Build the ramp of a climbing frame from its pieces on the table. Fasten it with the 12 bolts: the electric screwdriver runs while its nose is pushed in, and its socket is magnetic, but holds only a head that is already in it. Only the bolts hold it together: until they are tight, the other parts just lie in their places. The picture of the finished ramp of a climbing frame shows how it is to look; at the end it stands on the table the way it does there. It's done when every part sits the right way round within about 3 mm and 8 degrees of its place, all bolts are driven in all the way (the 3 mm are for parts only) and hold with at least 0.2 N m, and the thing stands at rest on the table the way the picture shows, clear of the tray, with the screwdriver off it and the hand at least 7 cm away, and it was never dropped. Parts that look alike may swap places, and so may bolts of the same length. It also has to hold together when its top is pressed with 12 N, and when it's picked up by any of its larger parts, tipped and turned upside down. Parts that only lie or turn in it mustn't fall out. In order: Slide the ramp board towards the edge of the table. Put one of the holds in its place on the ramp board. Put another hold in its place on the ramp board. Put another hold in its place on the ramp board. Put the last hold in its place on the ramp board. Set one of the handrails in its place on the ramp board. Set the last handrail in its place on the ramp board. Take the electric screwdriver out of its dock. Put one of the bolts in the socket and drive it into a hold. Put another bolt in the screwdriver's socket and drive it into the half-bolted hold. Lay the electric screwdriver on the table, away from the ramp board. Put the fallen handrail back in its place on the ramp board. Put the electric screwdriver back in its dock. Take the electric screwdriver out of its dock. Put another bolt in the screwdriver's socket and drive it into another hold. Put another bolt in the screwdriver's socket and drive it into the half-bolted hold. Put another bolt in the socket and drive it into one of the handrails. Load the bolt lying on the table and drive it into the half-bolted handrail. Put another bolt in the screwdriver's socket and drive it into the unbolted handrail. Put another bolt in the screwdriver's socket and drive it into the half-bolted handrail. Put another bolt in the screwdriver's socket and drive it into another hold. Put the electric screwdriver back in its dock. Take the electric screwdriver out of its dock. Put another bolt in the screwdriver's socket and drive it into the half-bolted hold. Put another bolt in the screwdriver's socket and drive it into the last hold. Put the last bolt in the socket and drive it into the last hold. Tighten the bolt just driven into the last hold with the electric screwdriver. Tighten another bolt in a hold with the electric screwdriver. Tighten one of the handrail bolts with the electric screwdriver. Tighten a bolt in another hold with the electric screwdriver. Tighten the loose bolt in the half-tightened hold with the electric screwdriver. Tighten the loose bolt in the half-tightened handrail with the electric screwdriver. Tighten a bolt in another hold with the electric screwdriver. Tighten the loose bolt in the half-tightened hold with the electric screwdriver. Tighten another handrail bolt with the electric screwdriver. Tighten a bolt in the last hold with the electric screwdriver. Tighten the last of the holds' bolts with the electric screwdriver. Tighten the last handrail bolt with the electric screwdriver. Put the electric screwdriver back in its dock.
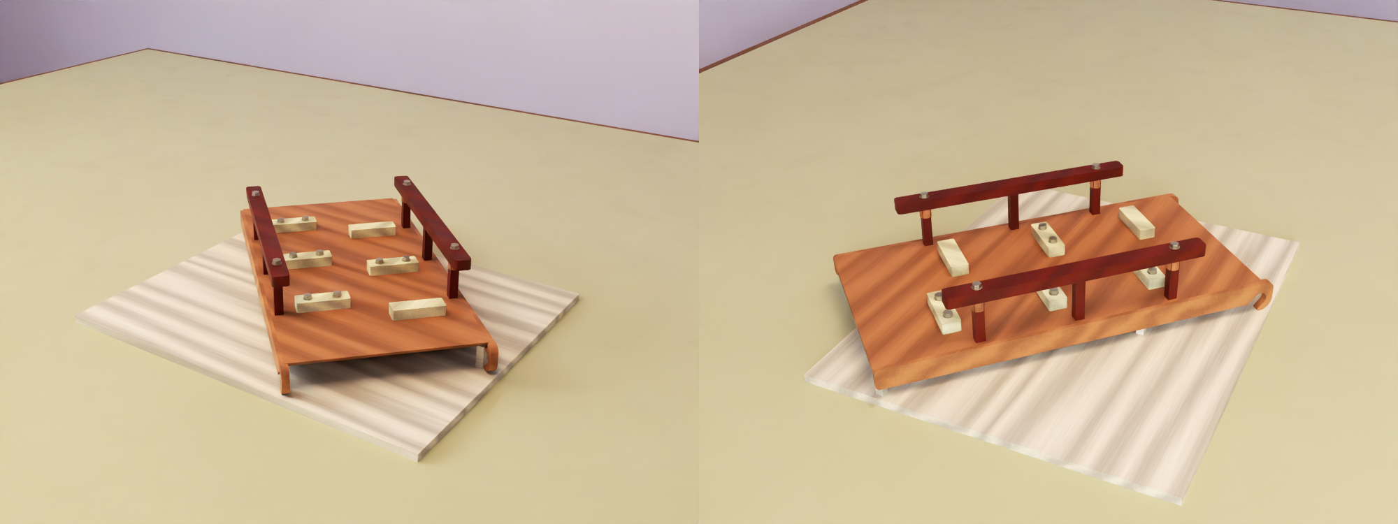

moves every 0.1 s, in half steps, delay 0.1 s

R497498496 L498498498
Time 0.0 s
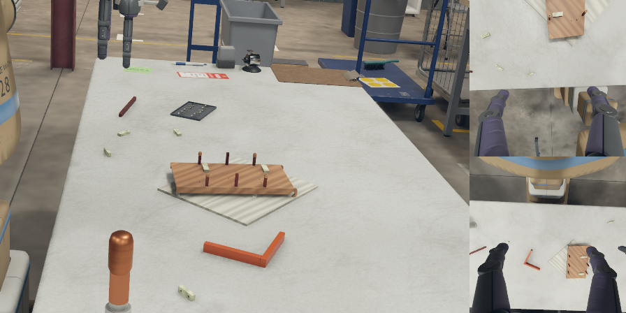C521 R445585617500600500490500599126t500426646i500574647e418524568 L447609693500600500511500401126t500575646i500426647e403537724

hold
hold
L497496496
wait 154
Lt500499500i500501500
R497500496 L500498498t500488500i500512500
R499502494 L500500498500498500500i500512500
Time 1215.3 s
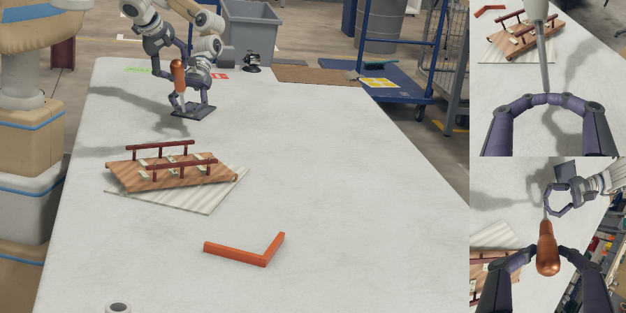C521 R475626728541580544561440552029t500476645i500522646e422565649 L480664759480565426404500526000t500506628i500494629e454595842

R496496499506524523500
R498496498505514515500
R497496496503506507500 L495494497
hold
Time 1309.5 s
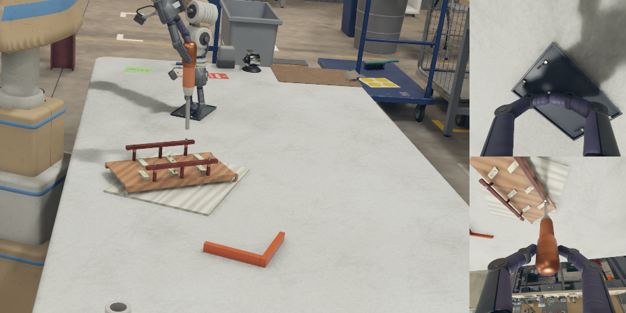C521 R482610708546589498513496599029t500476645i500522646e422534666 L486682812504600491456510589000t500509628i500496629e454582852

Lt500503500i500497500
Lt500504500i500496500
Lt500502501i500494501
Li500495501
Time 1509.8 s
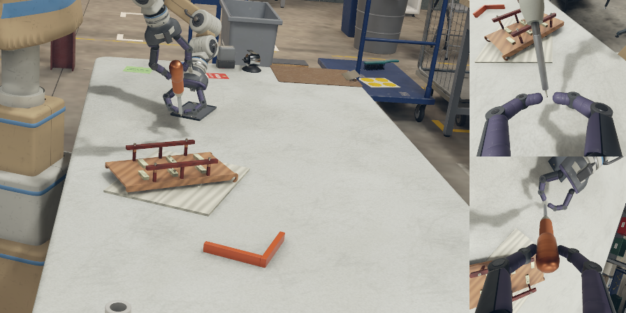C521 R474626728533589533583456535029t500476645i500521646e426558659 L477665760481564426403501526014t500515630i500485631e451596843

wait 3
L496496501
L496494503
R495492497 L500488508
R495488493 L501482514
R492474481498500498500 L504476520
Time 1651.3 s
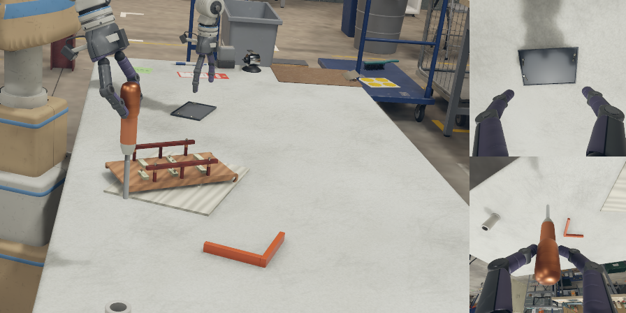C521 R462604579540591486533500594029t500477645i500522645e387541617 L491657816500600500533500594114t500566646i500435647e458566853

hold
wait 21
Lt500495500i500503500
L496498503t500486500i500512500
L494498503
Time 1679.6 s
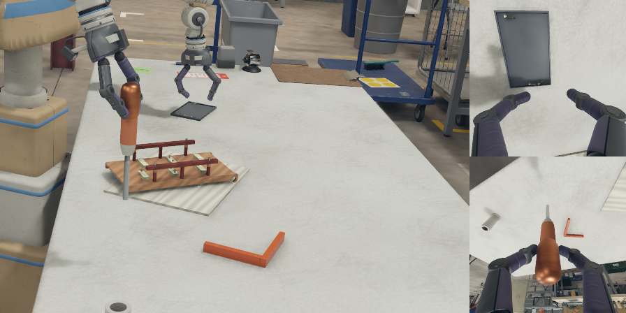C521 R462604579540591486533500594029t500477645i500523646e387541617 L488665802511599496594488468054t500537637i500466634e461567847

L491518504i500504497
L491520506500500502500i500504499
L491520506t500497499
L491520504t500506505i500504499
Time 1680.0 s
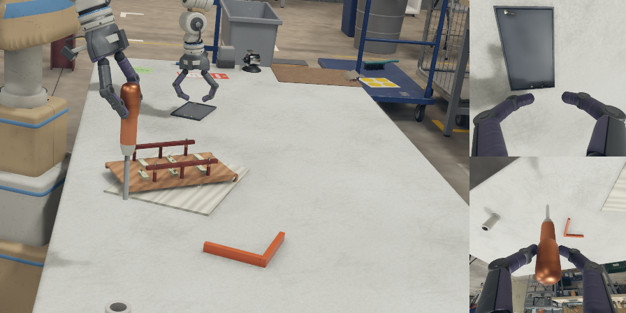C521 R462604579540591486533500594029t500477645i500523646e387541617 L487669802511599497594489468040t500529630i500473630e461569847

L491520504t500501501i500501500
L491520506t500498499
L491518506500500502500
L491518506t500497498
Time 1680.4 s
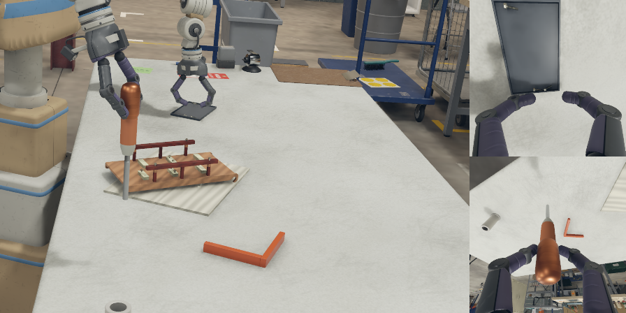C521 R462604579540591486533500594029t500477645i500523646e387541617 L485673803510599497594489468038t500529631i500474630e461571847

L493518503
L493520503
L493522503
Rt500522491 L496524503500502500500
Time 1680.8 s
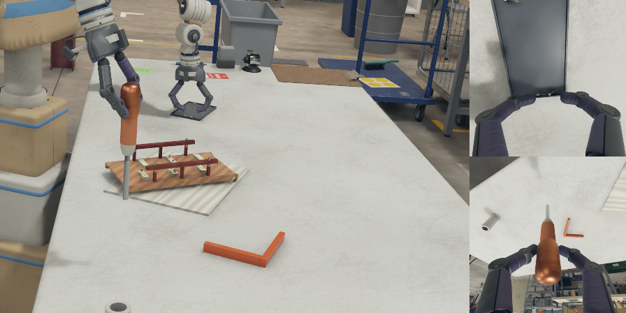C521 R462604579540591486533500594029t500477645i500523646e387541617 L484677803509600497594490468036t500527630i500474630e461574846

L498520502
L498512502i500501500
L498506500t500499500i500502500
L498506500t500496498i500507498
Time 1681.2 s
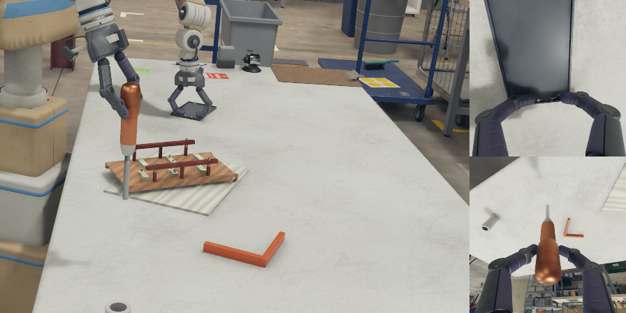C521 R462604579540591486533500594029t500477645i500523646e387541617 L483681803509600497594491467035t500527630i500475629e461576845

Lt500493497i500511497
Lt500491497i500513496
Li500509498
Lt500504503i500494505
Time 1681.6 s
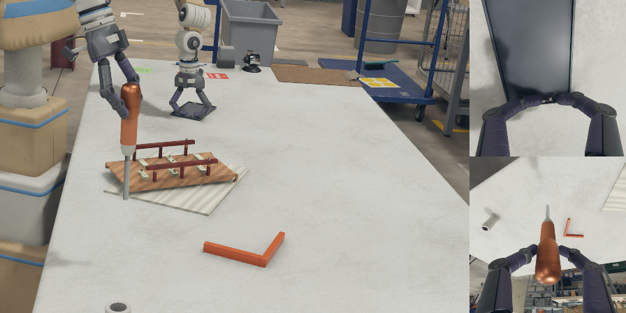C521 R462604579540591486533500594029t500477645i500523646e387541617 L484682803509600497594491467019t500520627i500485626e461577844

Lt500504503i500491505
Li500491505
Li500492504
Lt500497500i500497503
Li500497504
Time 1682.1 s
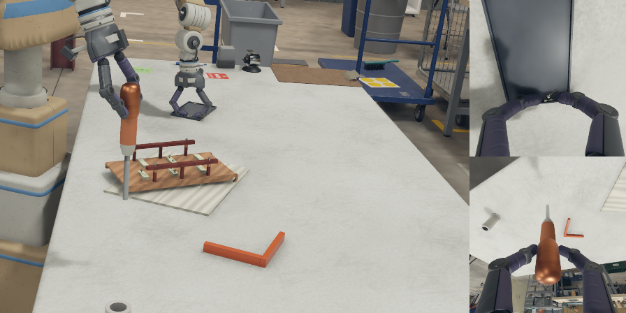C521 R462604579540591486533500594029t500477645i500523646e387541617 L484682803509600497594490467022t500522630i500483628e461577844

Lt500498500i500497503
Lt500497499i500501501
Lt500494497i500506498
Lt500491496i500511496
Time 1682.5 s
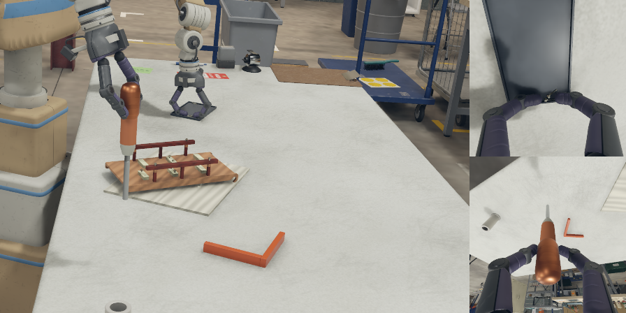C521 R462604579540591486533500594029t500477645i500523646e387541617 L484682803509600497594491467018t500518630i500484628e461577844

Lt500492497i500510496
L498498502t500503503i500495504
Li500495505
Lt500502502i500498503
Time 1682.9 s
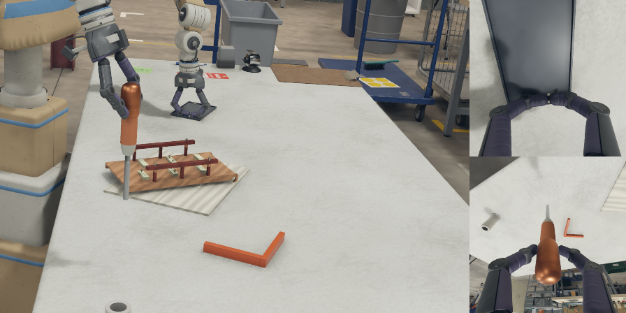C521 R462604579540591486533500594029t500477645i500523646e387541617 L483682803509600497594491467002t500511627i500492626e461577844

Lt500500501i500496503
Lt500499500i500497502
Lt500497499i500502500
L498502502t500494497i500506498
Lt500491496i500511495
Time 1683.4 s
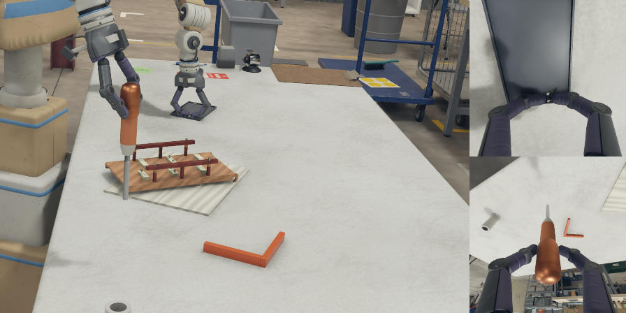C521 R462604579540591486533500594029t500477645i500523646e387541617 L484682803509600497594490467007t500513629i500490628e461577844

L498502500t500494498i500507497
L500502500t500495498i500508496
L500504500
Lt500494498i500510496
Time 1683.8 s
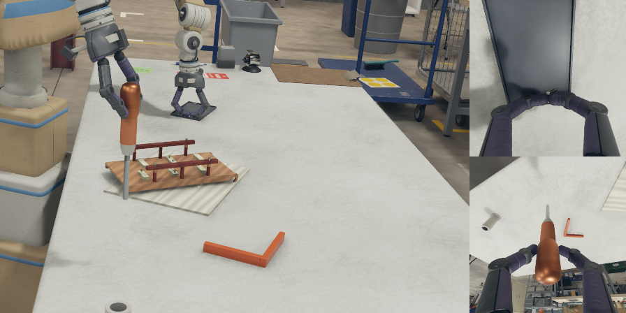C521 R462604579540591486533500594029t500477645i500523646e387541617 L484682803509600497594491467000t500508627i500493627e461577844

L498502500
L498500500
L498498500t500494497i500511495
L499494504t500493496
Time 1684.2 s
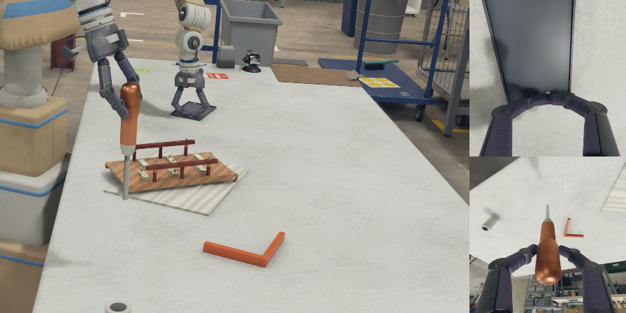C521 R462604579540591486533500594029t500477645i500523646e387541617 L484682803509600497594491467000t500508628i500493628e461577844

L500494510t500492495
L499496518t500493496i500509495
L499498525t500494497i500510494
Ri500467484 L499496527
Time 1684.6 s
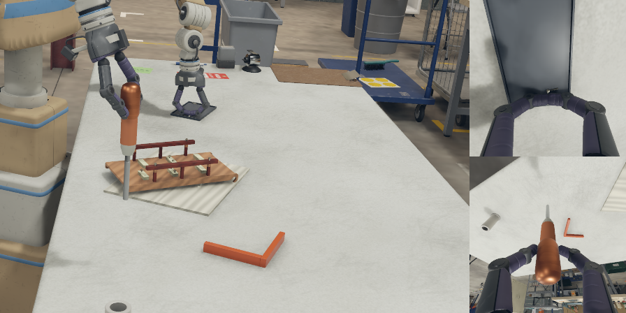C521 R462604579540591486533500594029t500477645i500523646e387541617 L484682805509600497594490467000t500506627i500496628e460577846

L501496526t500494497
L502498522t500493497
L497498494i500511494
L495498487t500493496
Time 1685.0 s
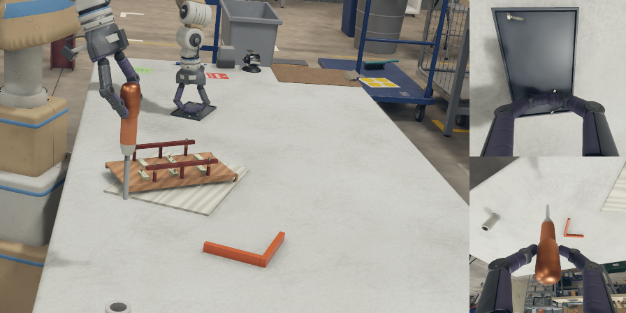C521 R462604579540591486533500594029t500477645i500523645e387541617 L484682810509600497594490467000t500505628i500496629e459576849

Li500512493
Lt500493495
hold
Lt500492495i500512492
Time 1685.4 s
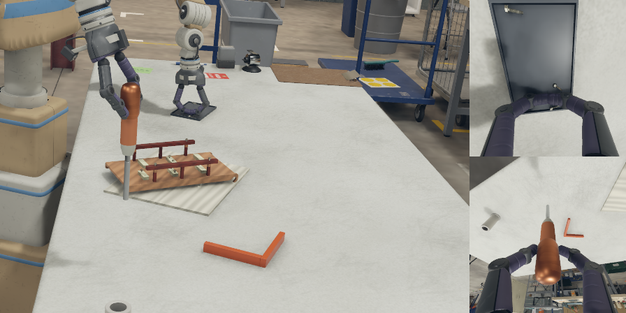C521 R462604579540591486533500594029t500477645i500523645e387541617 L484682808509600497594490467000t500505629i500496629e459576848

hold
hold
L500498510
L502498520
L502498520t500495496i500510494
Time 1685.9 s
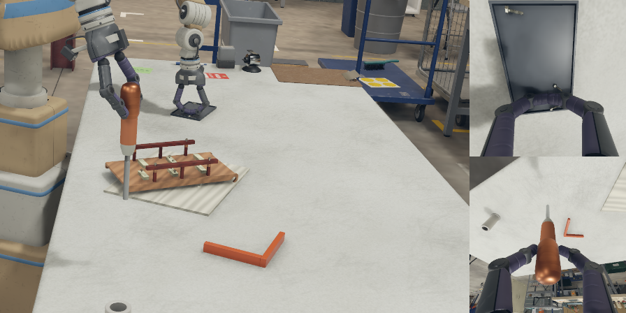C521 R462604579540591486533500594029t500477645i500523645e387541617 L484682808509600497594490467000t500505629i500496630e459576848

Lt500501499i500502498
Lt500507501i500494501
Lt500508501i500492501
hold
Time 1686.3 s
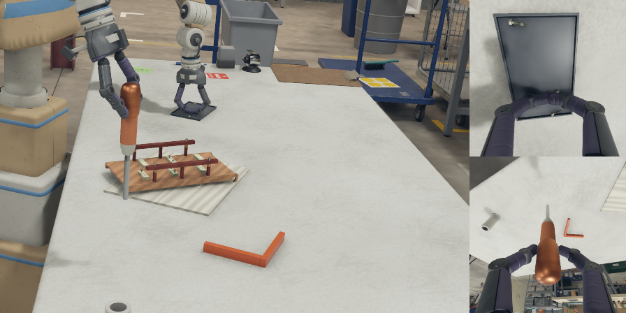C521 R462604579540591486533500594029t500477645i500523645e387541617 L484682811509600497594490467000t500507629i500495629e458576850

hold
Li500497500
Li500498501
L498496502i500498501
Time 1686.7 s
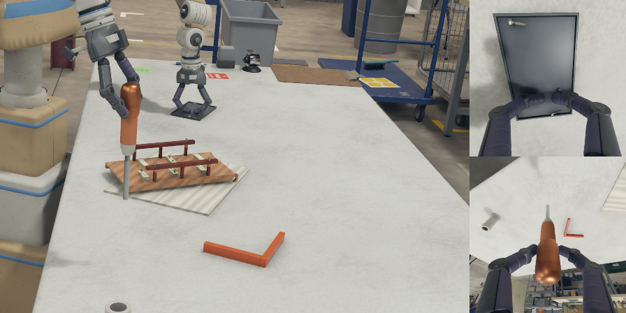C521 R462604579540591486533500594029t500477645i500523645e387541617 L484682811509600497594490467008t500513630i500489630e458576850

L498492502
L498480502
L496468503
L496458503i500501500
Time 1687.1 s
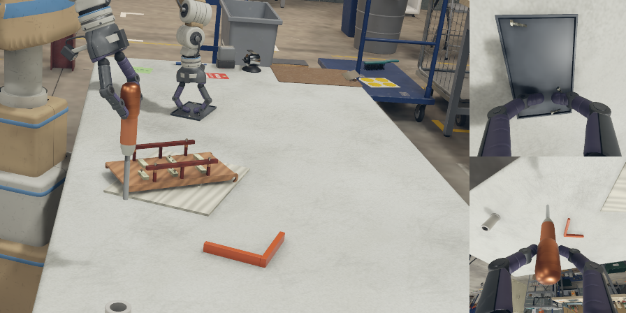C521 R462604579540591486533500594029t500477645i500523645e387541617 L484681811509600497594490467010t500513630i500487631e458575851

L500452500
L500456500
L498470500
L498484502
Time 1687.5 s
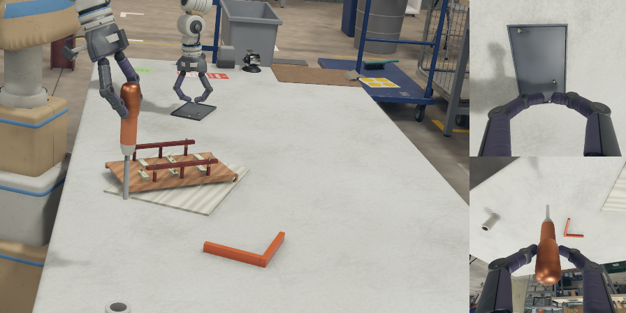C521 R462604579540591486533500594029t500477645i500523645e387541617 L484671810510599497594490467009t500513630i500488631e458570853

L500492502
hold
hold
hold
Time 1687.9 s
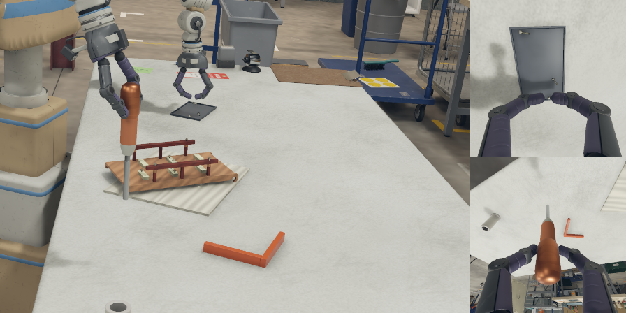C521 R462604579540591486533500594029t500477645i500523645e387541617 L484669810509600497594490467009t500513630i500488631e458569853

hold
hold
hold
hold
hold
hold
hold
hold
hold
hold
hold
hold
hold
hold
hold
hold
hold
hold
hold
Ri500466484
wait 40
Lt500504500i500495500
Lt500516501i500483500
L496498503500500502500t500521505i500472512
Rt500521492 L496498503501500504500t500523513i500475514
L496498503501500506500t500518514i500484511
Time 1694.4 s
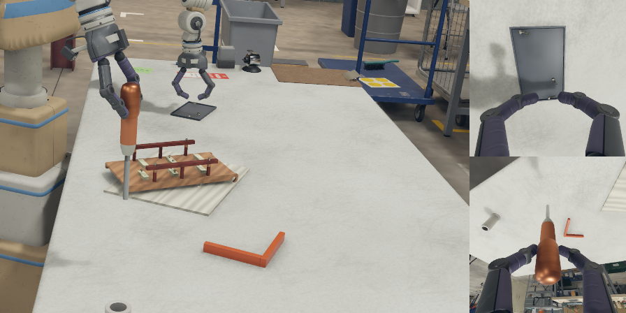C521 R462604579540591486533500594029t500477645i500523646e387541617 L484670811509600497594491467037t500527632i500473634e458569853

L496498503501500506500i500491505
Rt500522491 L494498503501500506500
L495498505503500507500
L495500507503500507500i500499501
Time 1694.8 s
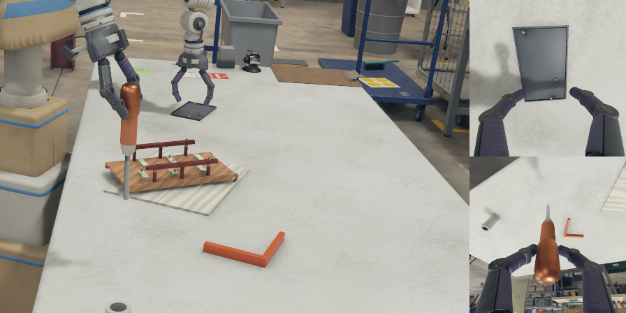C521 R462604579540591486533500594029t500477645i500522645e387541617 L484670811505600498594495467073t500545646i500455646e459569852

L495500505501500508500
L495498505501500508500t500501500
L495498505503500506500
L497498505503500506500t500501500
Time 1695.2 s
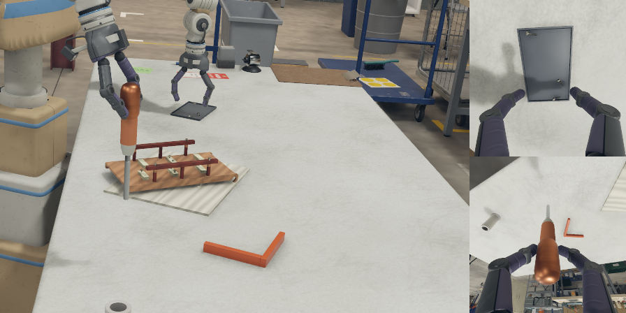C521 R462604579540591486533500594029t500477645i500522645e387541617 L483670812499600500594501467075t500545646i500454647e460569850

L495500505501500508500
L495498505501500508500
L495500505503500507500
L497498505503500506500
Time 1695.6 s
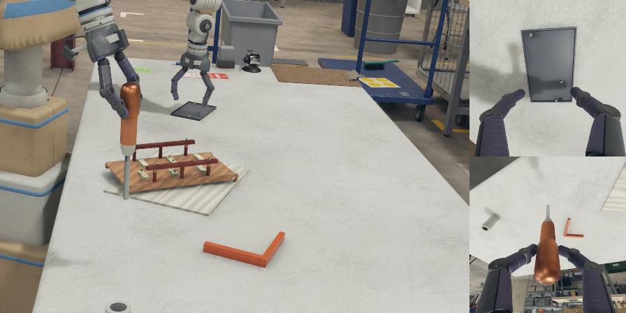C521 R462604579540591486533500594029t500477645i500522645e387541617 L482670812494600502594506467076t500546646i500454647e461569848

L497500505501500506500
L497502505501500506500
L495512505
L494520503500500502500
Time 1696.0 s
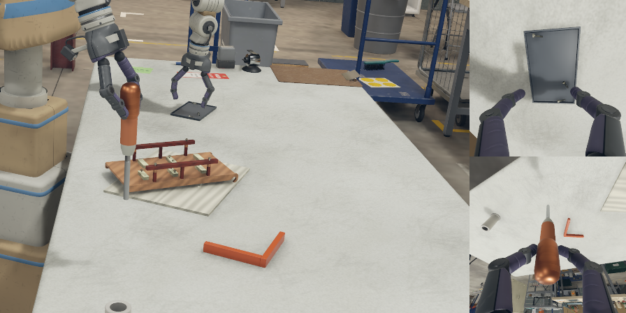C521 R462604579540591486533500594029t500477645i500522645e387541617 L482670813490599503594511468076t500546646i500454647e462570846

L496518503
L498510500
L498506500
L498508502
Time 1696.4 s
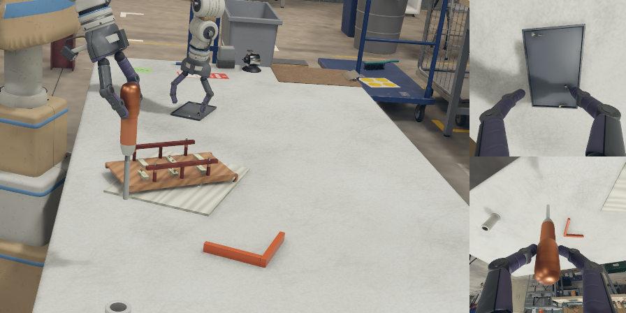C521 R462604579540591486533500594029t500477645i500522645e387541617 L481674813489599504594512468076t500546646i500454647e462572844

L499506504
L498506502
L496504503
L494502503
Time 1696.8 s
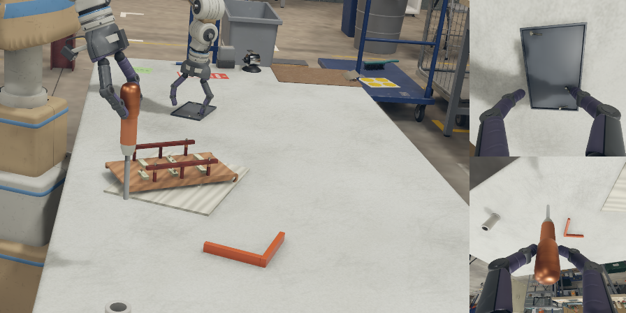C521 R462604579540591486533500594029t500477645i500522645e387541617 L481676813489599504594512468076t500546646i500454647e462573844

L491500506
L489500506
L485500507
L483500505
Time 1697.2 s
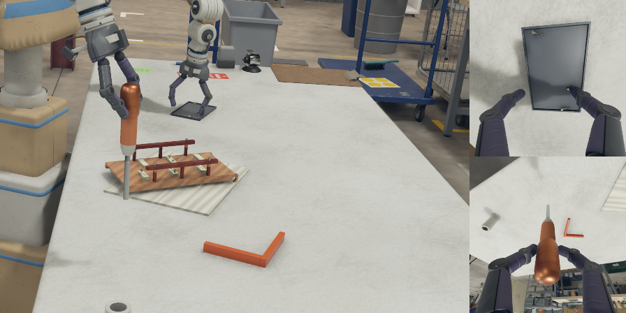C521 R462604579540591486533500594029t500477645i500522645e387541617 L480676814489599504594512468076t500547646i500454647e461573845

L481500506
L481500506
L483500507
L485498507
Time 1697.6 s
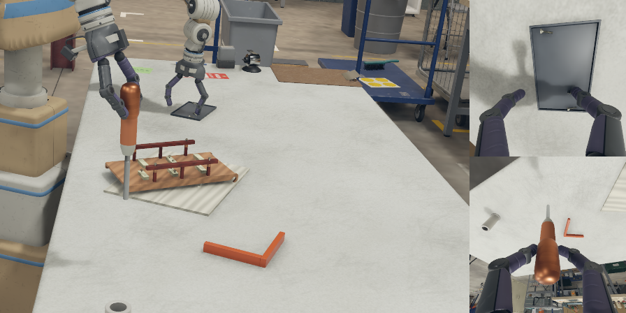C521 R462604579540591486533500594029t500477645i500522645e387541617 L477676814489599504594511468077t500547646i500454647e460573847

L489498506
Lt500499500
L496496503
L498490502t500499500
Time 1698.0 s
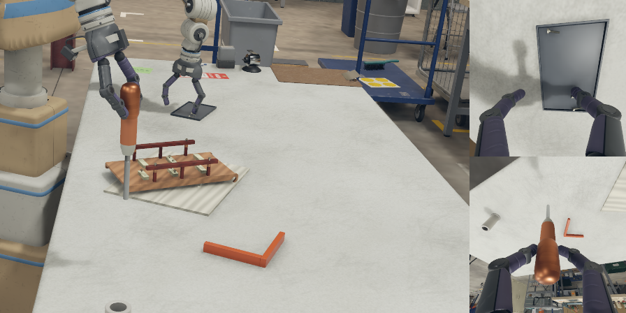C521 R462604579540591486533500594029t500477645i500522645e387541617 L475676815489599504594511468076t500547646i500454647e460573849

L498478502
L498466502
L498456502e504472501
L498452502
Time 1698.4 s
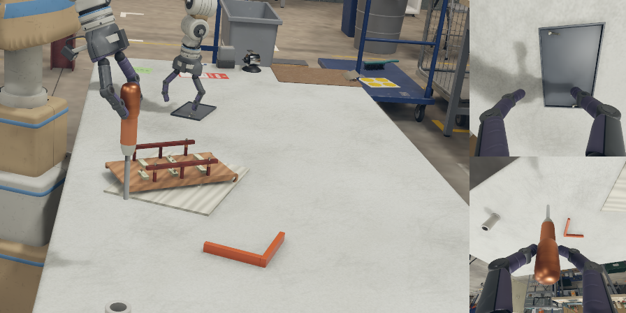C521 R462604579540591486533500594029t500477645i500522645e387541617 L475673815489599504594512468076t500546646i500454647e459571850

L498460502
L498470500
L496484503
hold
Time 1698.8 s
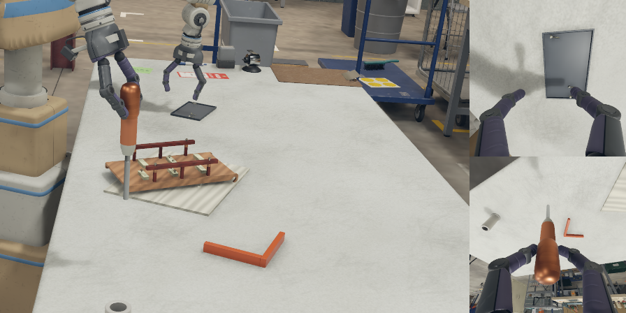C521 R462604579540591486533500594029t500477645i500522645e387541617 L475665815489599504594512468076t500546646i500454647e459566852

hold
hold
L498498500
hold
hold
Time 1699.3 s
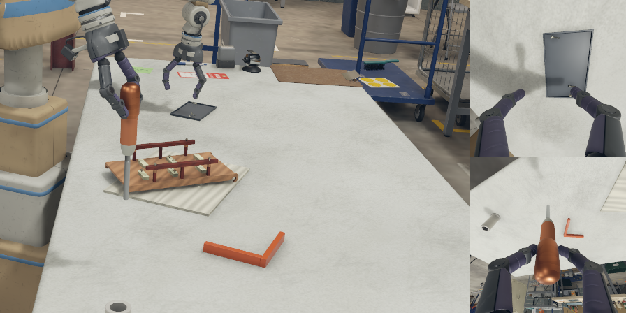C521 R462604579540591486533500594029t500477645i500522645e387541617 L475664815489599504594512468076t500546646i500454647e459566852

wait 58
Lt500495497i500507494
L500500502500496500500t500490491i500512487
L502504500500488500500t500488486i500513485
L507508497502476498500t500489488i500511490
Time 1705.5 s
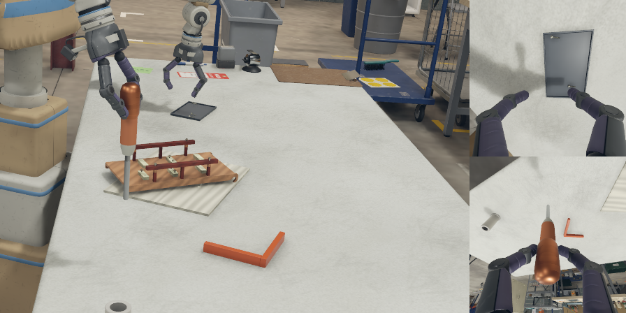C521 R462604579540591486533500594029t500477645i500522645e387541617 L475664815489599504594512468062t500541643i500462641e459566851

L511514494502466498500t500492492i500510495
L511516492500462498500t500496497i500510498
L513516491500460498500t500498499i500512499
L513514491499460496500t500496500i500505500
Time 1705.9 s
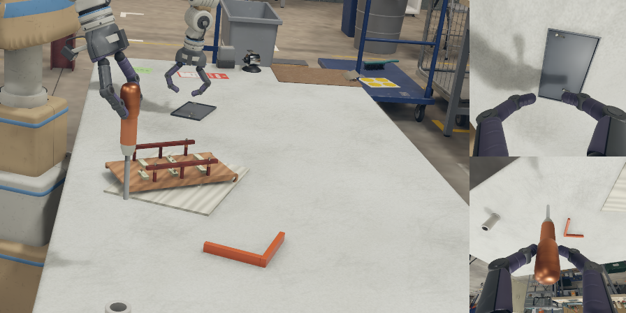C521 R462604579540591486533500594029t500477645i500522645e387541617 L478668813489599501599511492036t500529630i500476631e460568850

L513516491499460496500t500494500i500505500
L511516492500462498500t500493500i500503500
L511516492500460498500t500496500
L511516492500460498500t500497500
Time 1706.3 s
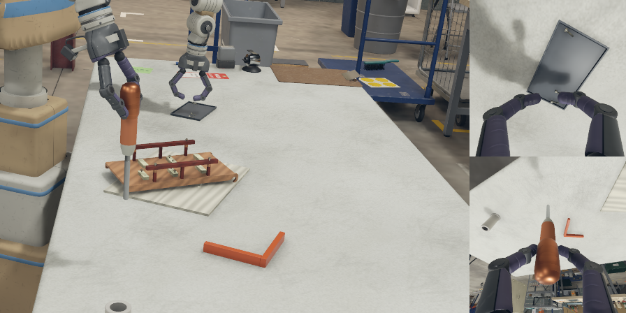C521 R462604579540591486533500594029t500477645i500522645e387541617 L481671811490600499597510521023t500522630i500483631e460571849

L511516492500460498500t500497500
L511516492500462498500t500496500
L511516494500462500500t500499499i500503499
L511516494498462500500t500497498i500507497
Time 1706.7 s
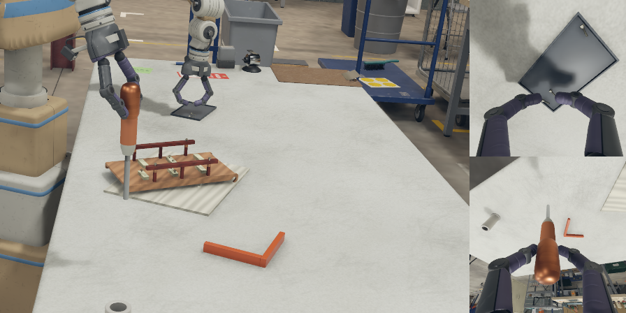C521 R462604579540591486533500594029t500477645i500522645e387541617 L483675809492600496589509544019t500519630i500484630e460575847

L509518494498464500500t500495497i500510495
L506520497500476498500t500499501i500497501
L502522498500488498500i500494503
L498518500
